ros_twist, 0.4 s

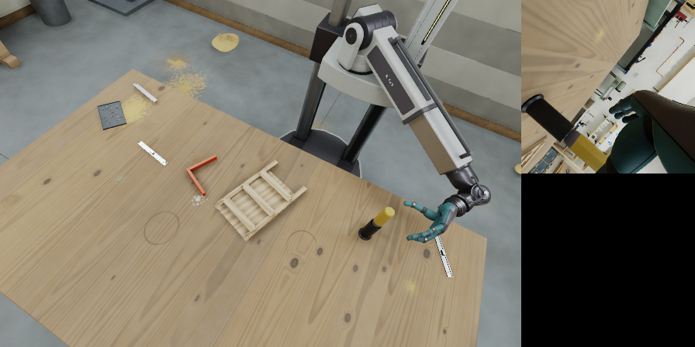R 555 390 148, 33 -94 -10, 93 34 -12, 93, tips 15 -10 122, 21 103 119, 4 105 123, -12 106 119, -28 101 98. Base. Camera 1122 92 943, -50 -21 -84, -48 87 7

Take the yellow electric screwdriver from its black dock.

twist: {linear: {x: 0.035, y: -0.055, z: -0.073}, angular: {x: 0.01, y: -0.01, z: 0.00}}
gripper: {position: 0.093}
thumb: {thumb_x: 0.000, thumb_y: 0.000, thumb_z: 0.000}
index: {index_x: 0.000, index_y: 0.000, index_z: 0.000}
middle: {middle_x: 0.000, middle_y: 0.000, middle_z: 0.000}
ring: {ring_x: 0.000, ring_y: 0.000, ring_z: 0.000}
little: {little_x: 0.000, little_y: 0.000, little_z: 0.000}
cmd_vel: {linear: {x: 0.000, y: 0.000}, angular: {z: 0.000}}
